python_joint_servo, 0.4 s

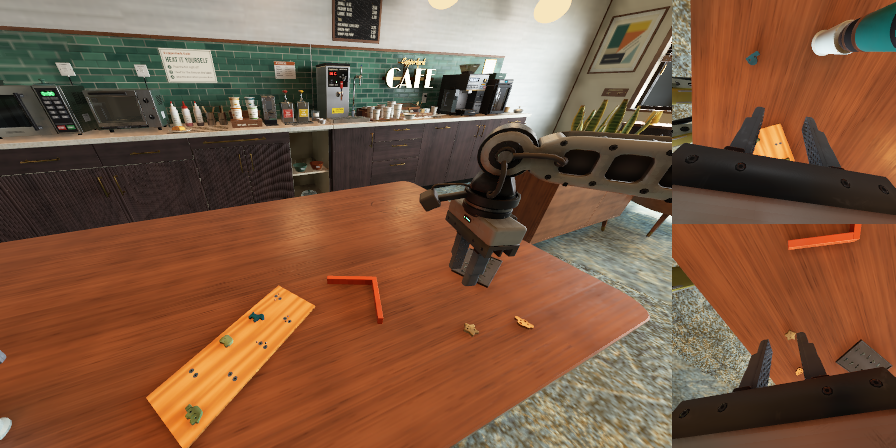R joints 124 67 -116 113 -76 90 -40, 390 -304 181, 0 0 -100, 99 -11 0, 33. L joints 95 82 -81 119 -82 102 -37, 345 353 180, 0 0 -100, 97 24 0, 49. Torso joints 325. Base. Head -12 30. Camera 128 -18 462, 84 -18 -51, -21 -98 0
right.servo_j([2.162, 1.162, -2.030, 1.973, -1.331, 1.565, -0.703])
right.gripper.move(0.033)
left.servo_j([1.655, 1.422, -1.410, 2.085, -1.438, 1.778, -0.651])
left.gripper.move(0.049)
torso.move(0.325)
base.move(0.000, 0.000, 0.000)
head.move(-0.209, 0.532)

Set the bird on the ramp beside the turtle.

right.servo_j([2.242, 1.270, -2.093, 2.027, -1.352, 1.598, -0.688])
left.servo_j([1.678, 1.315, -1.448, 2.037, -1.443, 1.762, -0.652])
base.move(0.000, 0.000, 0.005)
head.move(-0.207, 0.532)
